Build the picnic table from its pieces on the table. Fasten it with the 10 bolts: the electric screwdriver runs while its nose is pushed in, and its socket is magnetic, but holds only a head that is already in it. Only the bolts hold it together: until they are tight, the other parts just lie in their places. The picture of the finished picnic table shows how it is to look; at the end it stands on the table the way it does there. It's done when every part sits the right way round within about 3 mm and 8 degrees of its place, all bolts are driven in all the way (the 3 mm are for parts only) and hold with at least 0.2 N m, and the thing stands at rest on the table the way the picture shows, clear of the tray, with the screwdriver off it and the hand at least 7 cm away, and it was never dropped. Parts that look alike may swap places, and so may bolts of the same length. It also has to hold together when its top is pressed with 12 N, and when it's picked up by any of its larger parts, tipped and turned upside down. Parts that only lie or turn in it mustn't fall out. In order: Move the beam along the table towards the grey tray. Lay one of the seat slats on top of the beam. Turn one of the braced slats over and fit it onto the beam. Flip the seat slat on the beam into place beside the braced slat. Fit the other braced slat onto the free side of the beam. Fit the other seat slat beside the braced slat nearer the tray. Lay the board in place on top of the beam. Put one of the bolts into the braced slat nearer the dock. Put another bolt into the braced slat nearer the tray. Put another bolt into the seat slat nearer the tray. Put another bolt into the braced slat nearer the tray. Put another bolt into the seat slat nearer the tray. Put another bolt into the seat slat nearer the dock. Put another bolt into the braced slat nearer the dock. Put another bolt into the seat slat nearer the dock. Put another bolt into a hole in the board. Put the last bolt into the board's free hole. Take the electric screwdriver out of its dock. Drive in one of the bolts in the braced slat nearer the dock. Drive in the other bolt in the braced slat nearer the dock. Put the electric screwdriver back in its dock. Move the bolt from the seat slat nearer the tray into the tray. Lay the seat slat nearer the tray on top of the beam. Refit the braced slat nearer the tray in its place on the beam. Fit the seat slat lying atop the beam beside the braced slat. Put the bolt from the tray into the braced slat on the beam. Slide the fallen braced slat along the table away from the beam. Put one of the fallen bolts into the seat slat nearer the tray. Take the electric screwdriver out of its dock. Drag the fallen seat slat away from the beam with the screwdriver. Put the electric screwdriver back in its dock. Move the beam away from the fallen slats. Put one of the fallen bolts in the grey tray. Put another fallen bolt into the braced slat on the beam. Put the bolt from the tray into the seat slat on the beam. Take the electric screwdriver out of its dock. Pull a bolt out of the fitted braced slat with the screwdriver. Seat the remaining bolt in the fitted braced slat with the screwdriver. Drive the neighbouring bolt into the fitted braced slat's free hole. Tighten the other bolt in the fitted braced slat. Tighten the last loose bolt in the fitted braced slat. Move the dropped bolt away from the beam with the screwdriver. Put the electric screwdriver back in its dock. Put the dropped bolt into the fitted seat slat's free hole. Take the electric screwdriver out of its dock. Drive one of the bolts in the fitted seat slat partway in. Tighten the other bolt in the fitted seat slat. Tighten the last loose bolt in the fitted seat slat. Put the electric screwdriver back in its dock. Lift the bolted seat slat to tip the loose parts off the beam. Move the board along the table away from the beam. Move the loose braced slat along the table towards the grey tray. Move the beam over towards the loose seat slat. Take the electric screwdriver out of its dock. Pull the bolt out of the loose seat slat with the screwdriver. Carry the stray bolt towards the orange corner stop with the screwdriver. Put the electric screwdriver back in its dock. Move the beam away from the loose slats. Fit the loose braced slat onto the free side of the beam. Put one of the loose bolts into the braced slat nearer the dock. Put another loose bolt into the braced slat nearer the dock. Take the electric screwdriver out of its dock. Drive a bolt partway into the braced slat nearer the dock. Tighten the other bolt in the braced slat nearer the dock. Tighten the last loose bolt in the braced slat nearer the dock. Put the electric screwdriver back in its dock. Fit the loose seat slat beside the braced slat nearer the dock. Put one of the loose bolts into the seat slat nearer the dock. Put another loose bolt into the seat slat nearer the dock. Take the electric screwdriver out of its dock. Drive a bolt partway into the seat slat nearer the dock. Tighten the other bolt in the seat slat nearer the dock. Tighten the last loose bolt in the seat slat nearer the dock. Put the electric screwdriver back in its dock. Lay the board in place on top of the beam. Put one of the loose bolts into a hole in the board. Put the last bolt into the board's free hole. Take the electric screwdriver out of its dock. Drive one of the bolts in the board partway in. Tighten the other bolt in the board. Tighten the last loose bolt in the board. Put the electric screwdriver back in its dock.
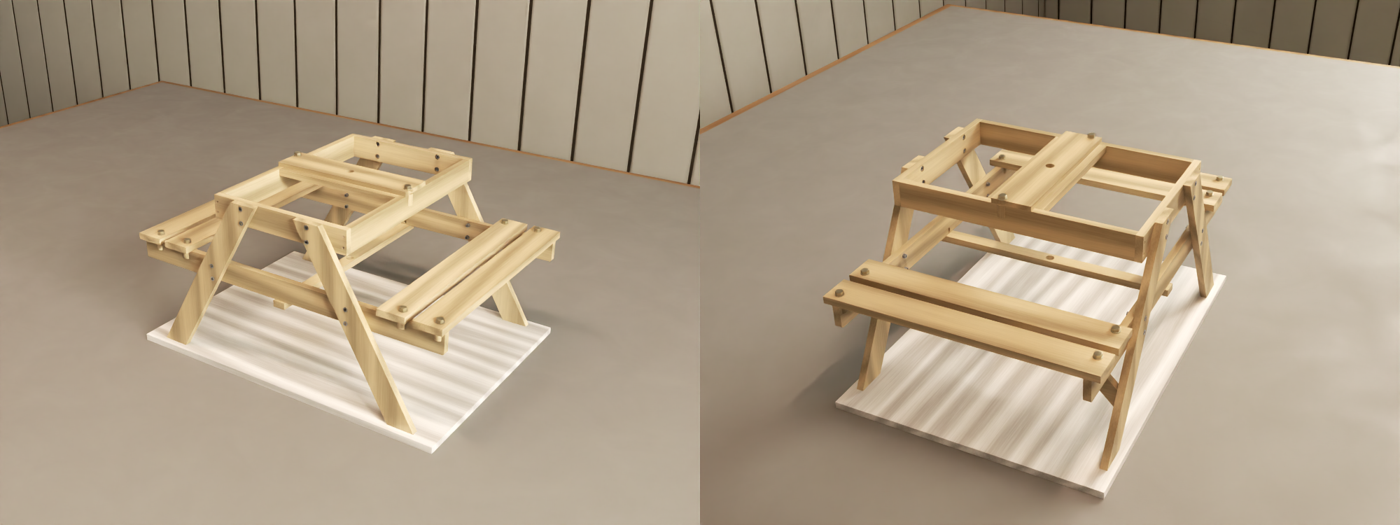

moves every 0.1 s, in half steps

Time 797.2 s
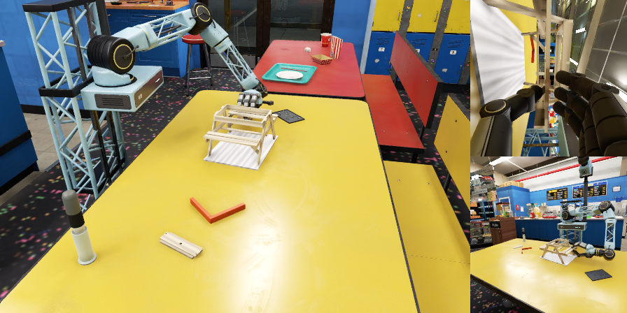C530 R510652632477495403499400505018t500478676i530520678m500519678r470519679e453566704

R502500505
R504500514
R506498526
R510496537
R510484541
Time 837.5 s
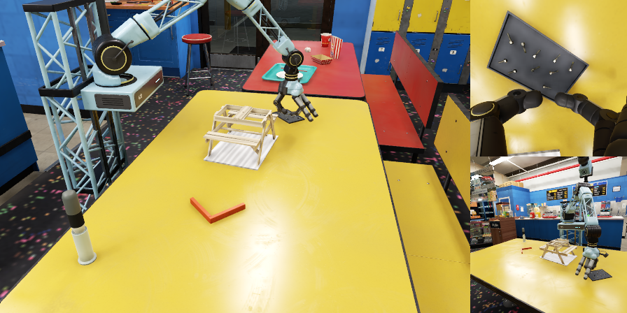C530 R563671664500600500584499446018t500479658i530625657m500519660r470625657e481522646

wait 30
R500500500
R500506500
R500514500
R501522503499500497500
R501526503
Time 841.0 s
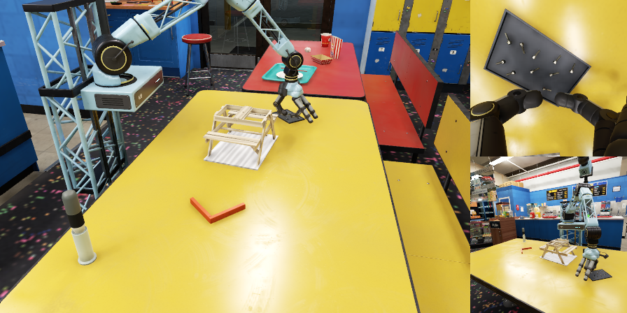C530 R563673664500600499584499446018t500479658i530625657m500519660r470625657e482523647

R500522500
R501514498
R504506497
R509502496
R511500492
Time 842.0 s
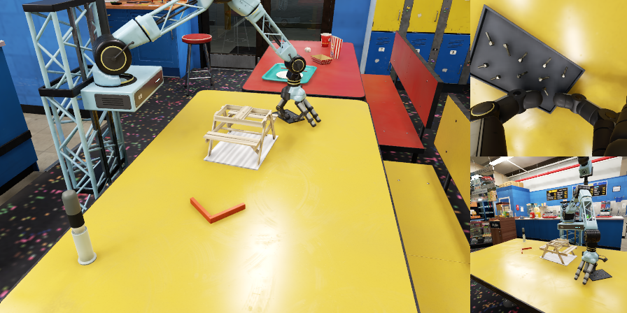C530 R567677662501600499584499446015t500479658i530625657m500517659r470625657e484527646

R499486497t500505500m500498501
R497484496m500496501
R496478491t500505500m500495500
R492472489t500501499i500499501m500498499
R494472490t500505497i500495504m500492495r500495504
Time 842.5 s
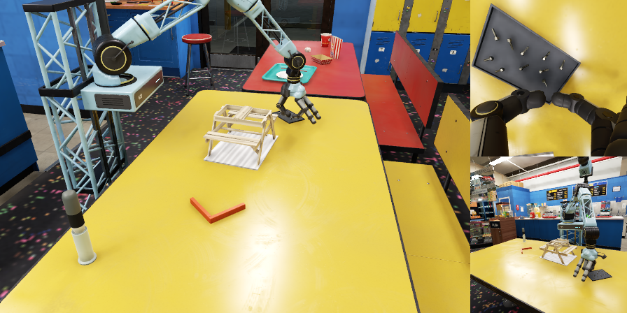C530 R566672660502600499584498446007t500484658i530625657m500514660r470625657e482523645

R497480494t500509495i500493506m500486492r500493506
R497490496t500510495i500493506m500485492r500493506
Rt500507497i500492506m500491496r500492506
Rt500497503i500506495m500506505r500506495
hold
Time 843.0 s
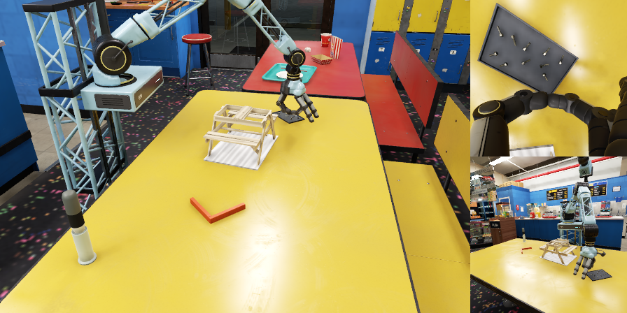C530 R565669659502600499584498446000t500488656i530617664m500507657r470617664e481521644

hold
hold
hold
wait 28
R500500500500504500500
R500500500502512501500
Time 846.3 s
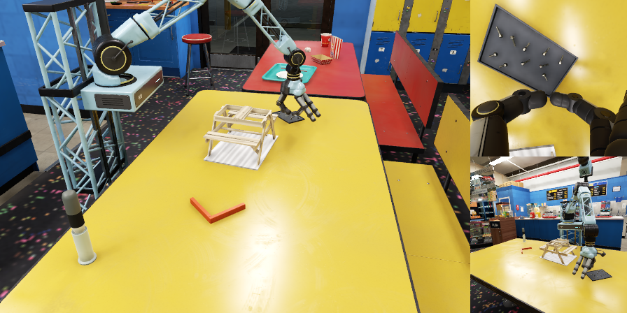C530 R565669659502600499584498445003t500485658i530625657m500512660r470625657e481521644

R501498503501524503500
R501498503500538504500
R502498505500550504500
R502498505502560505500
R502498505502566505500
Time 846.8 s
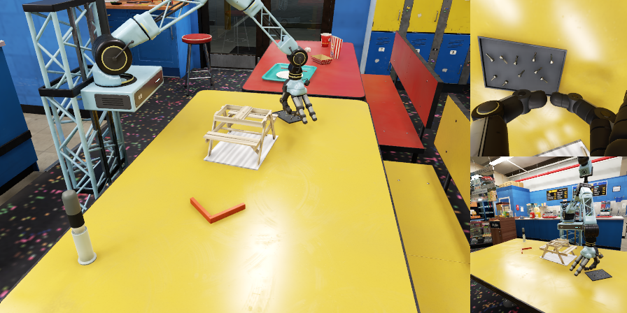C530 R566669661497600501551502414003t500485658i530625657m500512660r470625657e481523648

R503498506502566505500
R502498508502566505500
R501498507500566504500
R500498504500566504500
R501498507502566505500
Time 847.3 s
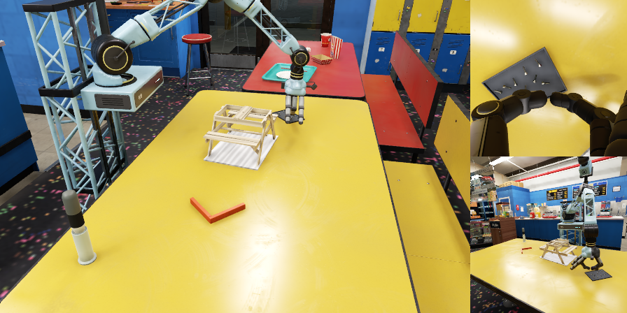C530 R566668663494600504489504401004t500485658i530625657m500512660r470625657e480526654

R502498505502564505500
R502496505502564505500
R502496505502566505500
R501498507502566505500
R502500505502566505500
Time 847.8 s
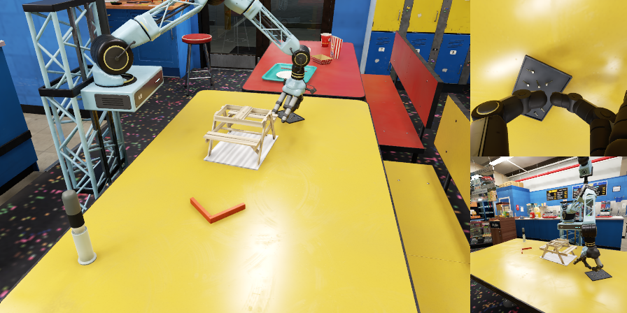C530 R566667665493599510433503426004t500485658i530625657m500512660r470625657e479528658

R499498506502566505500
R499498506502566505500
R501498507502564505500
R500498504502564505500
R500500504502564505500
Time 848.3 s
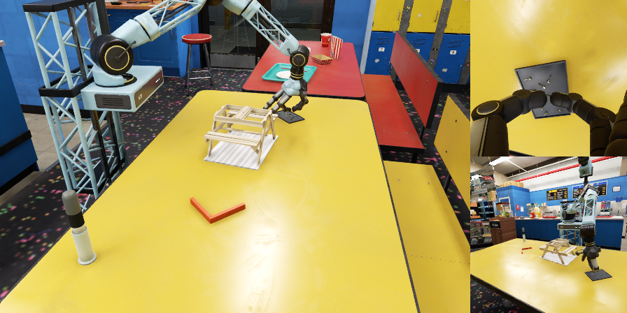C530 R567667666495599515404499474004t500485658i530625657m500512660r470625657e477529662

R500502504500556504500
R502508501500542504500
R500512500501528503500
R500512500500514500500
R500508500500506500500
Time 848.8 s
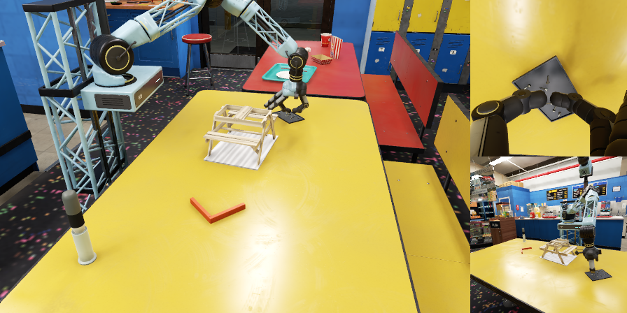C530 R567669667498599516401496510004t500485658i530625657m500512660r470625657e476531665

hold
hold
R498500499
hold
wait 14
R500508496
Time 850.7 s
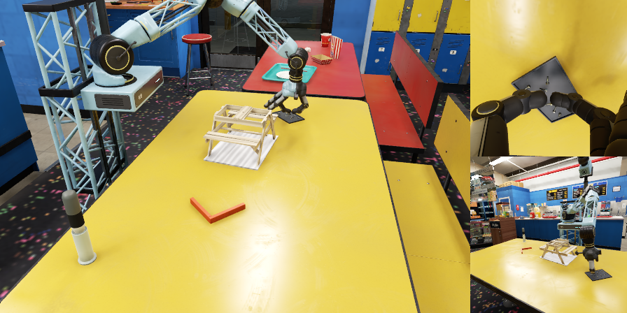C530 R567670667498599516401496510004t500485658i530625657m500512660r470625657e476531665

R501518494e506514501
R500528491
R499532493
R499524497
R501514503
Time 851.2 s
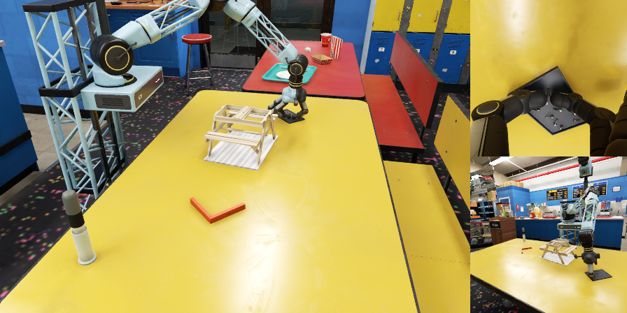C530 R567676665497599516401496510004t500485658i530625657m500512660r470625657e479535665

R501506503
hold
hold
hold
hold
Rt500499500
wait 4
Rt500502500m500498500
Rt500505500m500495500
hold
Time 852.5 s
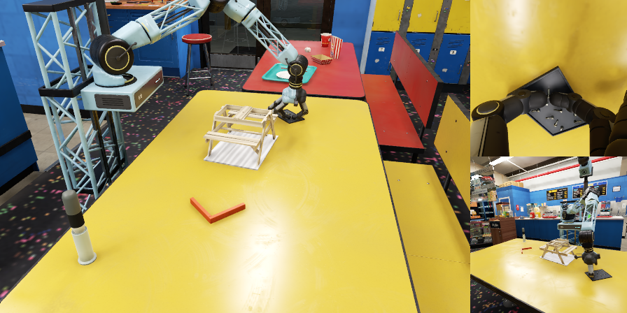C530 R567677665498599516401496510001t500486658i530625657m500511660r470625657e479536665

Rt500504500m500496500
Rt500499500i500499501m500499499r500499501
Rt500499499i500498502r500497503
Rr500496503
R500496500i500498502r500498502
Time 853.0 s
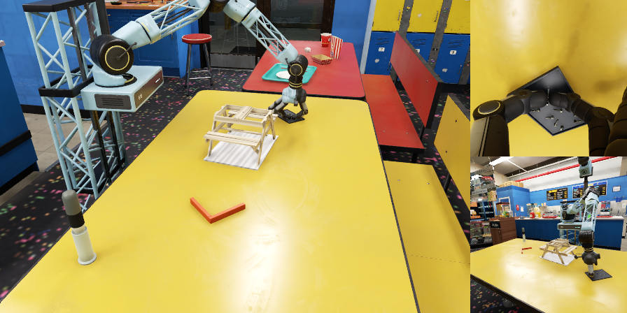C530 R567677665498599516401496510000t500487658i530623658m500510660r470622659e479536665

R500490500r500499501
R496484498t500501500r500498501
R496480495r500499500
R494478494
R492480494r500500501
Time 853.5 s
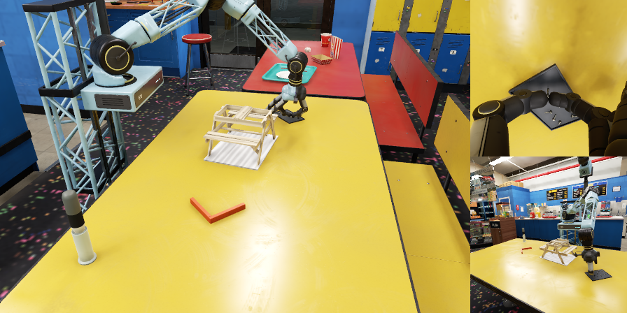C530 R566673665498599516401496510000t500487658i530622659m500510660r470620660e477533665

Rr500499501
hold
Rt500501499
hold
hold
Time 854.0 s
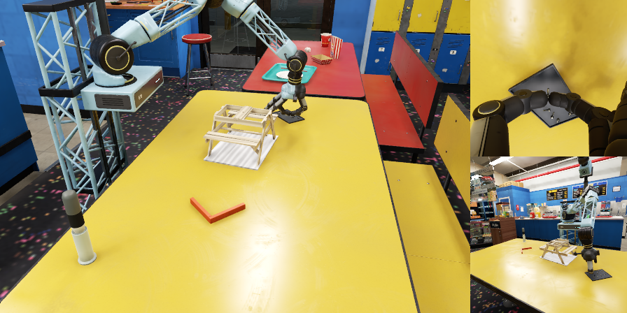C530 R565672664498599516401496510000t500487658i530622659m500510660r470619662e477531665

hold
hold
hold
R500498500
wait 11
R498498499i500499501m500498499r500500501
R496490495502498501500t500502499i500498502r500497502
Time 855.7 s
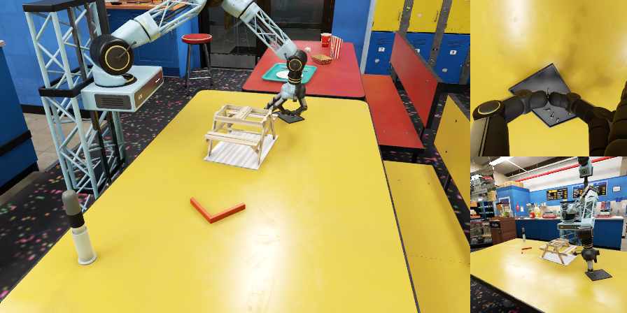C530 R565671664497599516401496510000t500487658i530622660m500510660r470619661e477531665

R490480490504498502500i500497503m500497499r500495504
R477466479503498506500i500496503r500495504
R467454469505496512500r500495503
R456446456508494515500i500499501r500496503
R448442445511492517500r500497502e494454460
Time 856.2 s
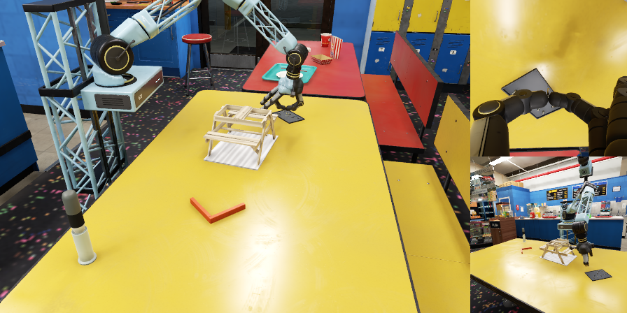C530 R557660656489597521401487505000t500487658i530614666m500510660r470612667e475522659

R443444442513492518500
R442448439512492520500
R440452434515490519500
R438454433519490519500
R437456435522492519500
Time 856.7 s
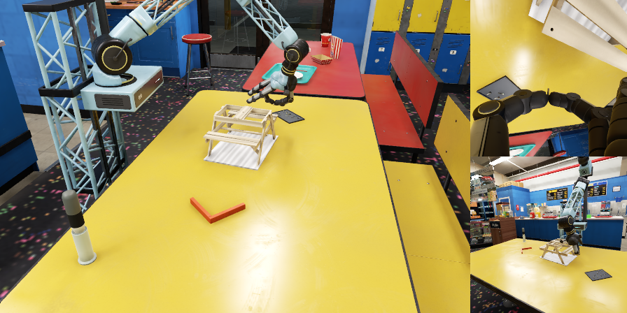C530 R542648642474591532404474496000t500487658i530617664m500510660r470611667e474511645

R436458436523492517500
R435460436524492515500
R431462434525492513500
R432466432527492512500
R432468432528492511500
